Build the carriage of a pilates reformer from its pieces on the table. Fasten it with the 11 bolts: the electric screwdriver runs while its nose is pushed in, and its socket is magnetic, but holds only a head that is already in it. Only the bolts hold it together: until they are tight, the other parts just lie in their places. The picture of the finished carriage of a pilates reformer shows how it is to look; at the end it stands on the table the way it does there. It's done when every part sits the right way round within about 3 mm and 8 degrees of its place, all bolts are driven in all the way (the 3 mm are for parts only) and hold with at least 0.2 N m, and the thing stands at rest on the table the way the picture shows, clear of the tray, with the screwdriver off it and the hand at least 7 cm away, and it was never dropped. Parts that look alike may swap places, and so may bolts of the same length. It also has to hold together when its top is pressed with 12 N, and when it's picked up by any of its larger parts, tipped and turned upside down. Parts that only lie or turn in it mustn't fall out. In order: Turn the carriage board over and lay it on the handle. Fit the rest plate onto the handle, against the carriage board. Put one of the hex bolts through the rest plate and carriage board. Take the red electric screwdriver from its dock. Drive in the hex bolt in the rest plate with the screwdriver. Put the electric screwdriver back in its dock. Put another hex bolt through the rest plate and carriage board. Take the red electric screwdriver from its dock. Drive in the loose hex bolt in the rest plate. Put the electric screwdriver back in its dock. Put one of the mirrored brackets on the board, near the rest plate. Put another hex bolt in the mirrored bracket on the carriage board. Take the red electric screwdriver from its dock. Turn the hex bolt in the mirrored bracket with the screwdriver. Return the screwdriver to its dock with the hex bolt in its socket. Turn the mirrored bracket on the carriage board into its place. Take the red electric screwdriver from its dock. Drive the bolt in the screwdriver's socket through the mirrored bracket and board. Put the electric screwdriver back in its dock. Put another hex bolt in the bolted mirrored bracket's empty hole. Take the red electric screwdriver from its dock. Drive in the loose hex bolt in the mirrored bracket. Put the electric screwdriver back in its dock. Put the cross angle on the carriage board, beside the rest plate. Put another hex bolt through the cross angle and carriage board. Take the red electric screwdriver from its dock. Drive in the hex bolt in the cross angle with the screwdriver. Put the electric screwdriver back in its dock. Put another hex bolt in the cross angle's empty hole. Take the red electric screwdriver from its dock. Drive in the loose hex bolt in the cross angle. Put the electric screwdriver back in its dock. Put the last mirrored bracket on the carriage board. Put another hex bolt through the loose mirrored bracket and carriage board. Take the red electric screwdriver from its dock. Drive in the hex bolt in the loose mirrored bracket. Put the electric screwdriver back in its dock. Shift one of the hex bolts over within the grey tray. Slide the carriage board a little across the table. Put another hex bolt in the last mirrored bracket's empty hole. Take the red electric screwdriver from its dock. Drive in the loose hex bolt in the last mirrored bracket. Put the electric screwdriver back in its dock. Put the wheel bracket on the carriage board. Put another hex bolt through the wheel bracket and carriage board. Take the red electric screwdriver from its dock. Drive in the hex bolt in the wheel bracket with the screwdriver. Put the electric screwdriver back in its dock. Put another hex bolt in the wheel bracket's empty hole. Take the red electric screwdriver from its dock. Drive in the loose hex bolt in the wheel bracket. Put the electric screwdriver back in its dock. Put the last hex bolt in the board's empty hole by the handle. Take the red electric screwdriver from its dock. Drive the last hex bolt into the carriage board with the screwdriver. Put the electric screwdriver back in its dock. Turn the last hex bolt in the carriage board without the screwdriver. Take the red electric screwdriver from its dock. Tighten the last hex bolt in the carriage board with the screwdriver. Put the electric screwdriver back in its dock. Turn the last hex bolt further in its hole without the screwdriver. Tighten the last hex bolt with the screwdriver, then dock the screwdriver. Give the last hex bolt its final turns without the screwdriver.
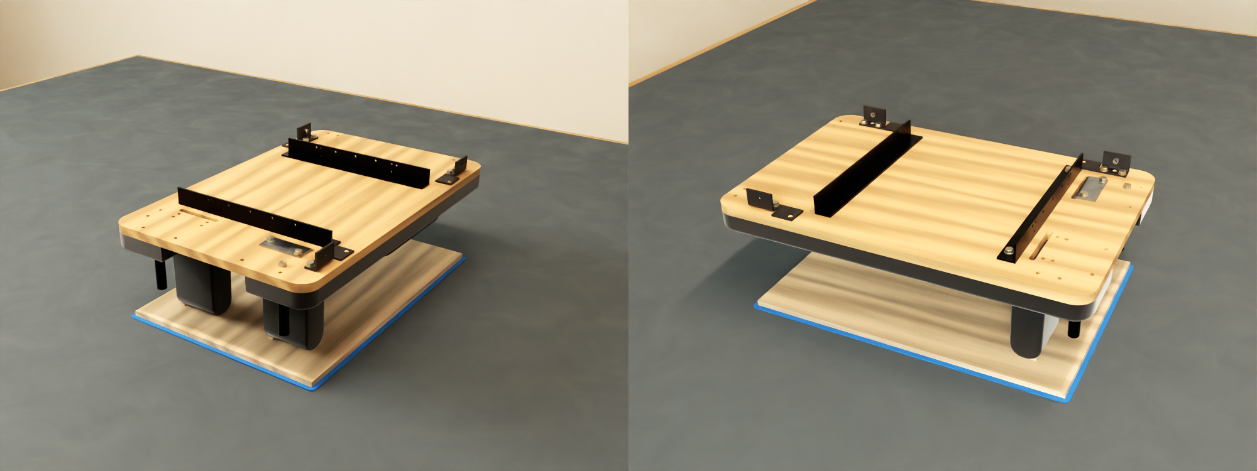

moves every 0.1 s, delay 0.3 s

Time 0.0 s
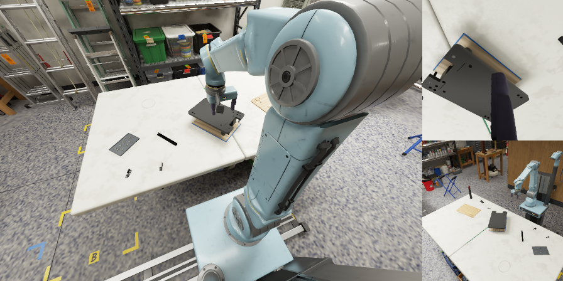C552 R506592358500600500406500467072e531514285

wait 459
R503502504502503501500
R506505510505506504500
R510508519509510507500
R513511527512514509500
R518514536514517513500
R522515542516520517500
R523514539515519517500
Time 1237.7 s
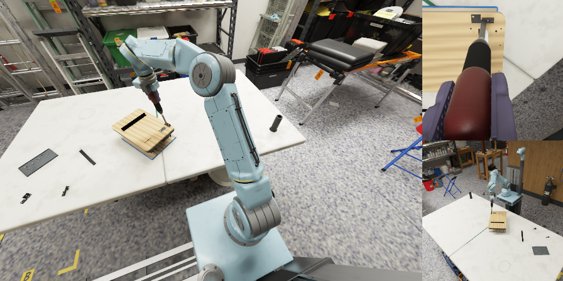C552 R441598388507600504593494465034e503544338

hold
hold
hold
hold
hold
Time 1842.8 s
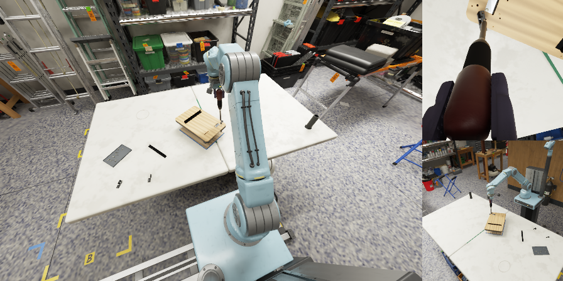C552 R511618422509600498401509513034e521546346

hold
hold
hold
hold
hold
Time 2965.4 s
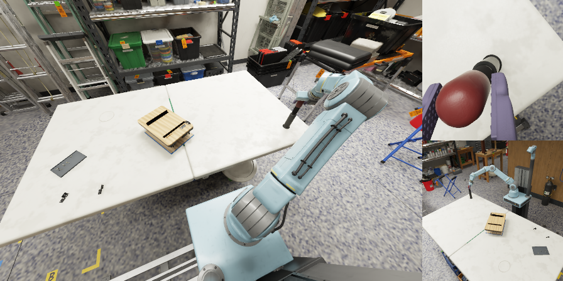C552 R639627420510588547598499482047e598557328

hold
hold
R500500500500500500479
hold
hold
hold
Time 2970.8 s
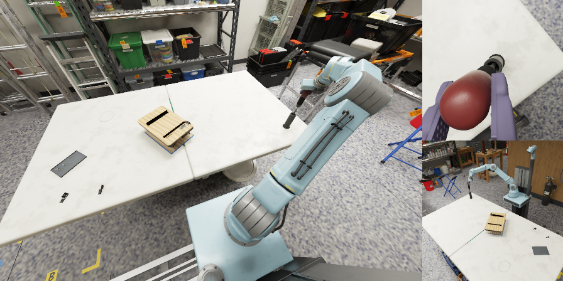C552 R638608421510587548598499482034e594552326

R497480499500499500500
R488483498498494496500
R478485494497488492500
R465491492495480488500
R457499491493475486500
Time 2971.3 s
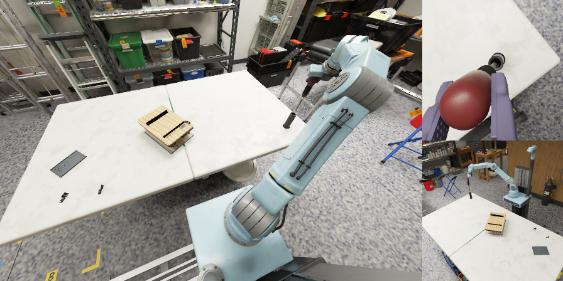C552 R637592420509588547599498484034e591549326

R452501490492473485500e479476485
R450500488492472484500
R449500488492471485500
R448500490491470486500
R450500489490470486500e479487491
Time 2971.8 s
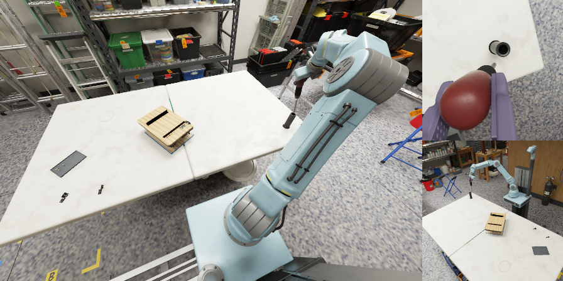C552 R615590416514590542593473527034e581537320

R451501489490470486500
R452501489490471486500
R453500489490471487500
R452501488490471487500e483493496
R451502487489470487500
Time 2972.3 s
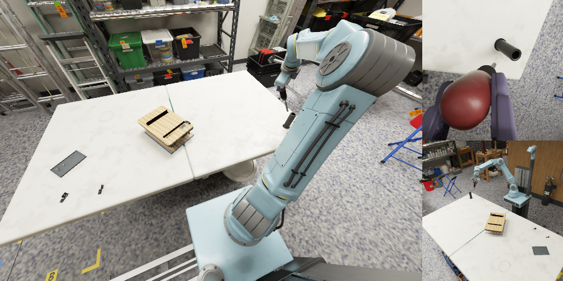C552 R587591410518592535552462576034e568528314

R452501488488471488500
R452500488488471489500
R451500488488470489500
R449501487488470489500e486498504
R449502489488470490500
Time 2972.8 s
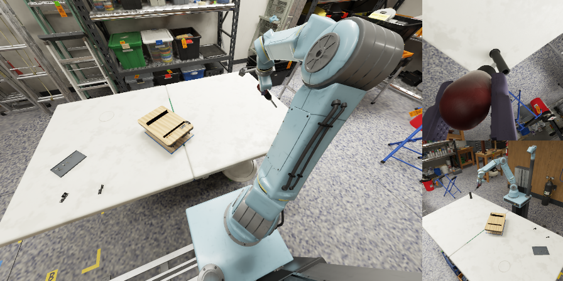C552 R561592404523594526494474596034e558524312

R450504491487470491500
R449503490486470491500
R451502488487470491500
R452501487487470492500e486506514
R452500487486470492500
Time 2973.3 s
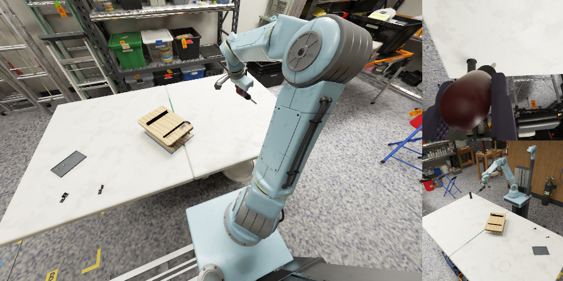C552 R533594397527594518438503579034e550524315

R453500489486471493500
R451501490486470494500
R450502491485470494500
R449503490484470494500e473515524
R449502489484470494500
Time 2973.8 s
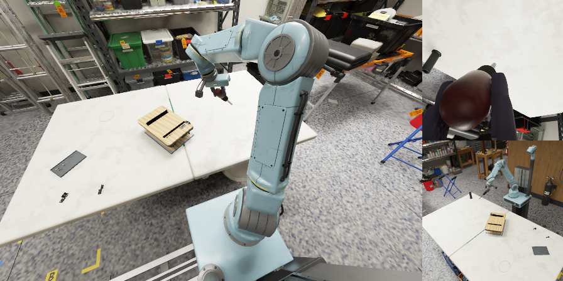C552 R507594391532594510409528529034e541527323

R450501488485470495500
R451501488484470496500
R453501488484470497500
R452501488483470497500e462519512
R450499487483471497500
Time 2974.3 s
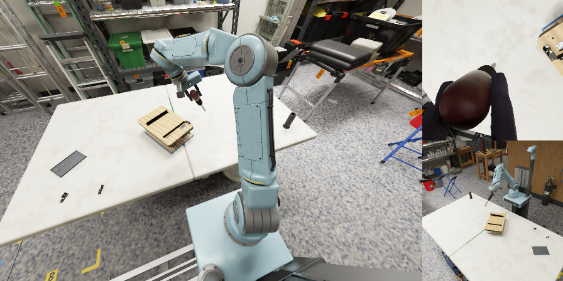C552 R479595385538592502413537466034e525534334

R451499488483472498500
R453500489484472499500
R457501491485474499500
R462502492486478499500
R471503493489483500500
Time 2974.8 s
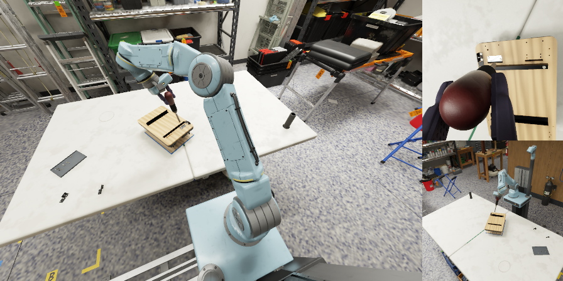C552 R453595379543590495448520417034e502545339

R480505495492487500500
R491505498496493500500
R496506499498497500500
R499505500
R499503501
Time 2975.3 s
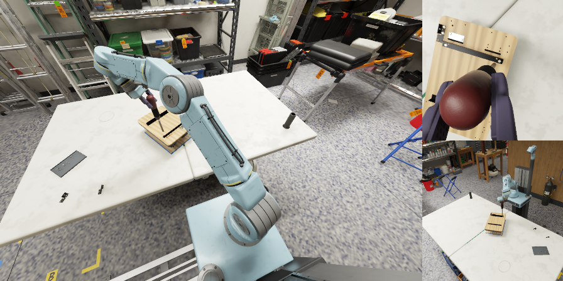C552 R436598376546588491480501402034e482556336

R500501500
hold
R500499500
hold
hold
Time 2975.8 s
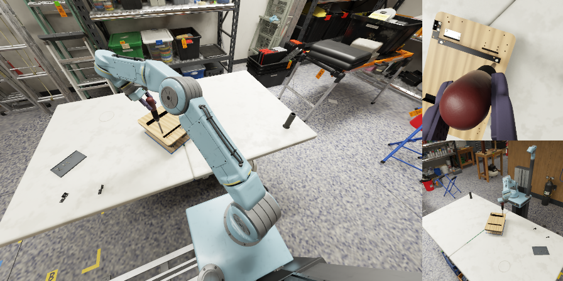C552 R436600376546588491481500402034e481557337

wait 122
R501500498
R503500495500500499500
R504501494
R502503495
R501504498500500499500e504501504
hold
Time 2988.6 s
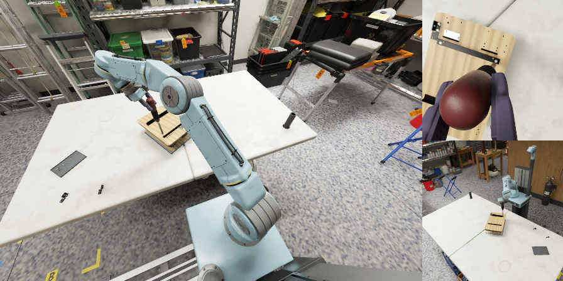C552 R436600375547588491481500402034e482556337

R500501501
R500500500
R500500500
hold
hold
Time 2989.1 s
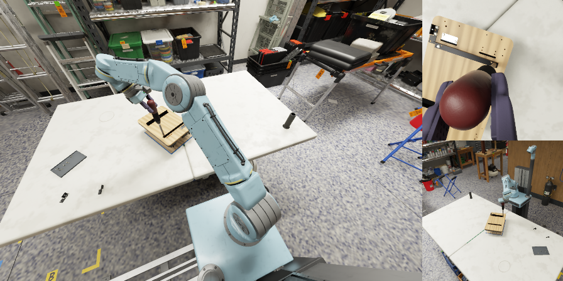C552 R437602374548587490481500402034e483556338

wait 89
R499499501
R498499501
R498500500501500499500
hold
R500499500
hold
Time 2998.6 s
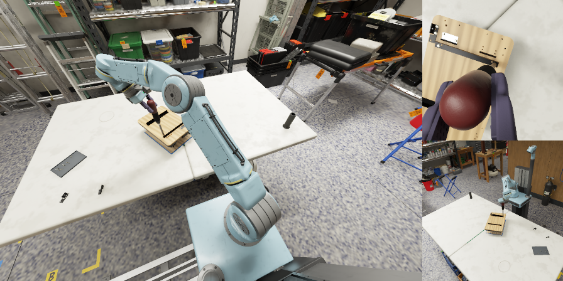C552 R436602374548587490481500402034e482557338

hold
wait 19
R500499499
R501499498500500501500
R501499498
hold
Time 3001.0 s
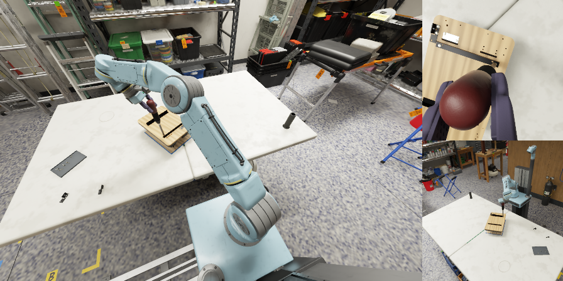C552 R436602374548587491481500402034e482557338

hold
hold
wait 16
R499499501
R499499501500500499500
hold
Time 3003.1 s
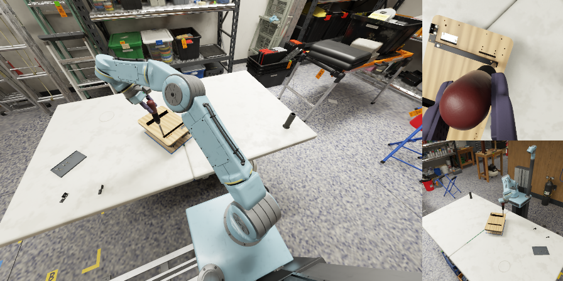C552 R436602374548587491481500402034e483556338

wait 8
R500499500
hold
hold
hold
R500499500
hold
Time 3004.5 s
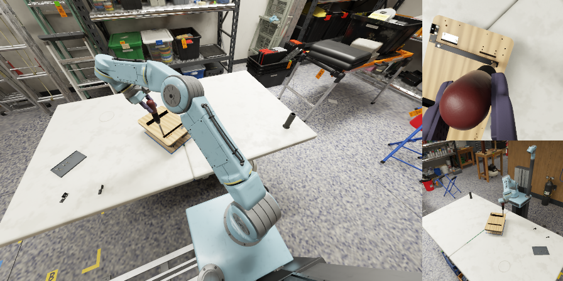C552 R436602374548587491481500402034e482557338

hold
hold
hold
hold
R500501500
R500504500e500505500
R500504500
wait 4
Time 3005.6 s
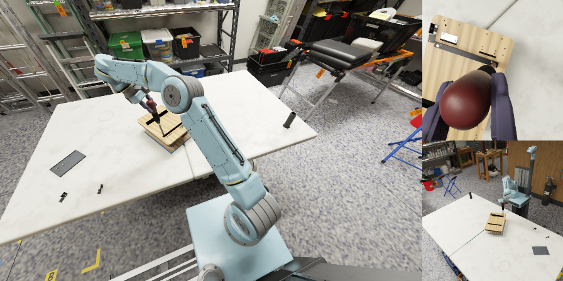C552 R436602374548587491481500402034e482557338

hold
hold
hold
hold
hold
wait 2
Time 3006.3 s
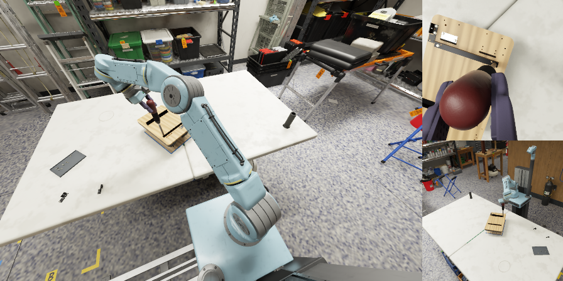C552 R436602374548587491481500402034e482557338

hold
hold
hold
hold
hold
hold
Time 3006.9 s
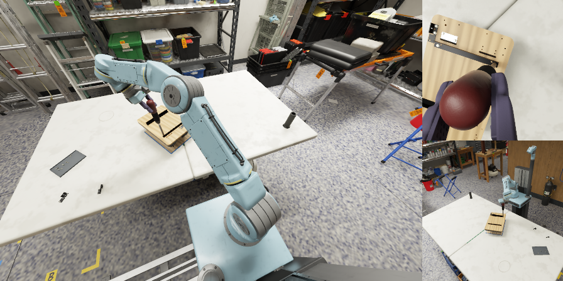C552 R436602374548587491481500402034e482557338

hold
hold
hold
hold
hold
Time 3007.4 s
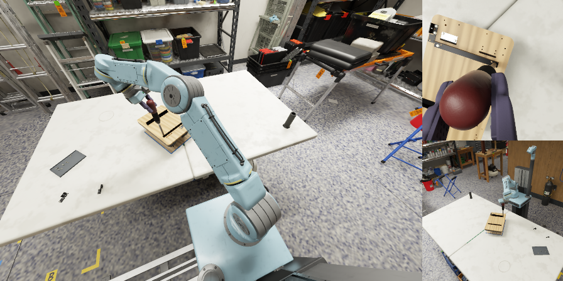C552 R436602374548587491481500402034e482557338

R501500501
hold
hold
hold
R500501501
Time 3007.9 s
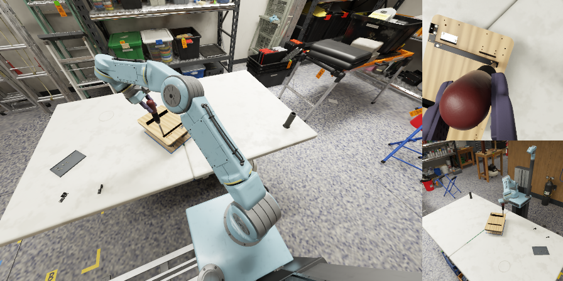C552 R436602374548587491481500402034e482557338

hold
hold
hold
hold
hold
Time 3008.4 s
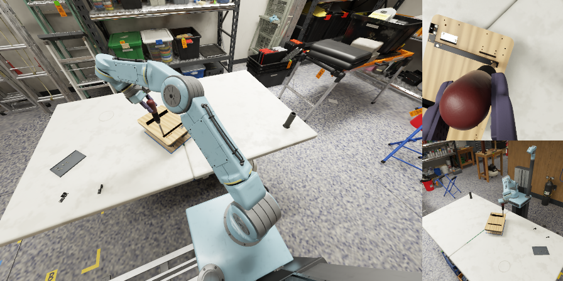C552 R436602374548587490481500402034e482557338

hold
hold
hold
hold
hold
hold
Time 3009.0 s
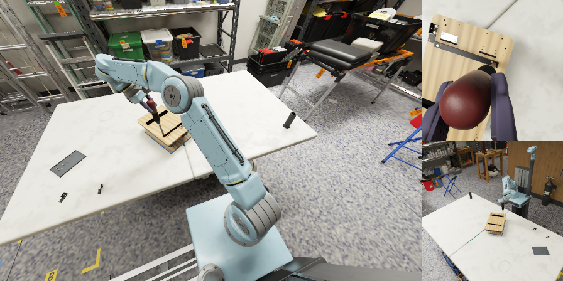C552 R436602374548587490481500402034e482557338

hold
hold
hold
hold
hold
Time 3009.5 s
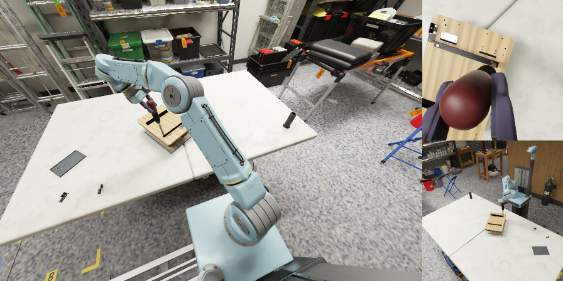C552 R436602374548587490481500402034e482557338

hold
hold
hold
hold
hold
hold
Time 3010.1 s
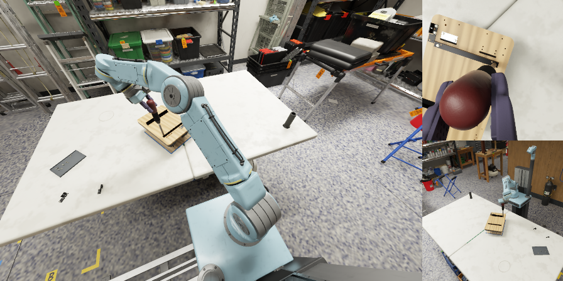C552 R436602374548587490481500402034e482557338

hold
hold
hold
hold
hold
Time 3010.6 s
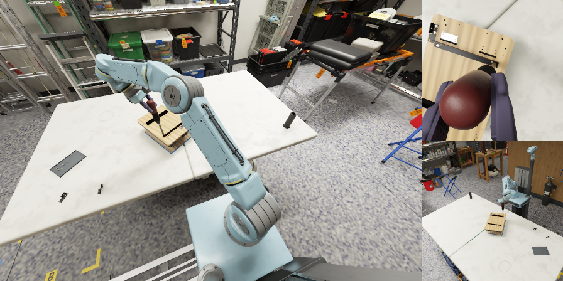C552 R436602374548587490481500402034e482557338

hold
hold
hold
hold
hold
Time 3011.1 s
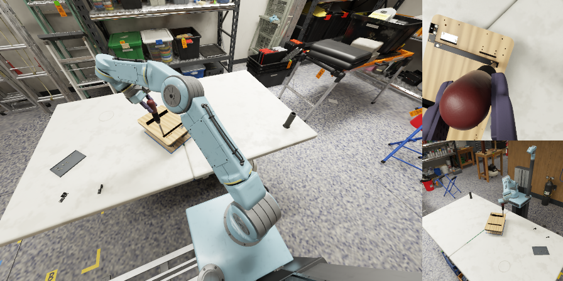C552 R436602374548587490481500402034e482557338

hold
hold
hold
hold
hold
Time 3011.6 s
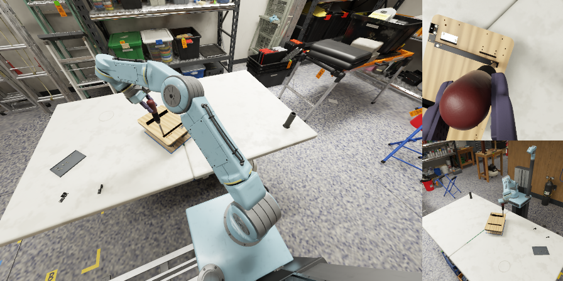C552 R436602374548587490481500402034e482557338

hold
hold
hold
hold
hold
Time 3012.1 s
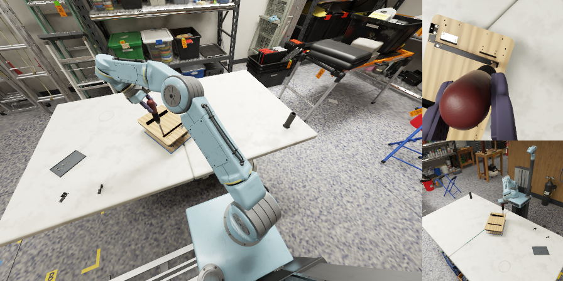C552 R436602374548587490481500402034e482557338

hold
hold
hold
hold
hold
hold
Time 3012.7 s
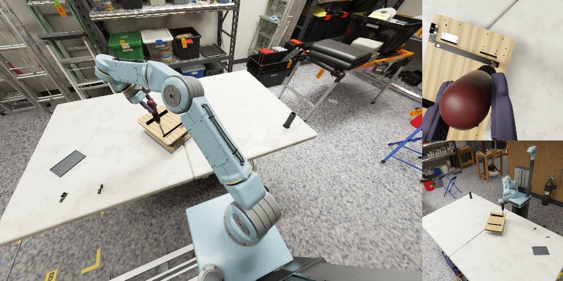C552 R436602374548587491481500402034e482557338

hold
hold
hold
hold
hold
hold
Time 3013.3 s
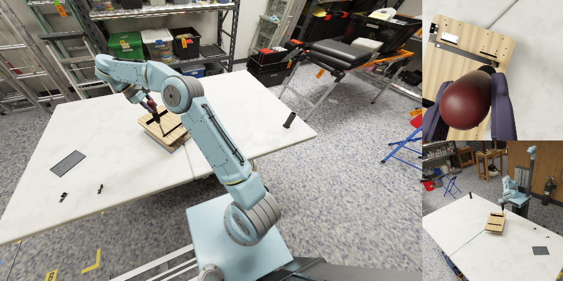C552 R436602374548587491481500402034e482557338

hold
hold
hold
hold
hold
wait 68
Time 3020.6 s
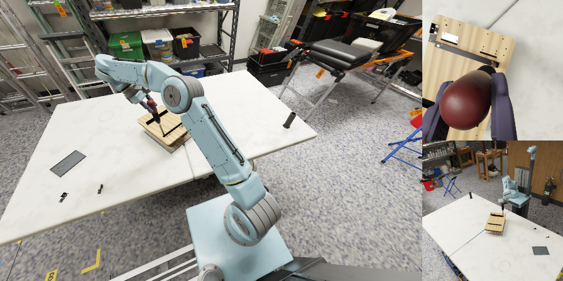C552 R436602374548587491481500402034e482557338

hold
hold
hold
hold
hold
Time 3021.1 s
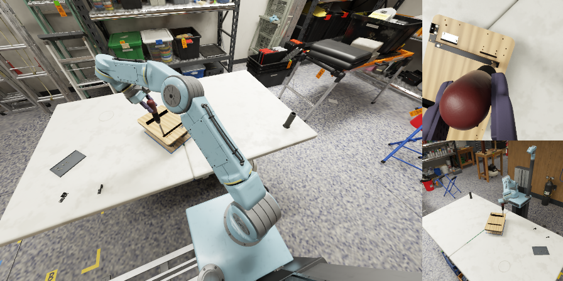C552 R436602374548587491481500402034e482557338

hold
hold
hold
hold
hold
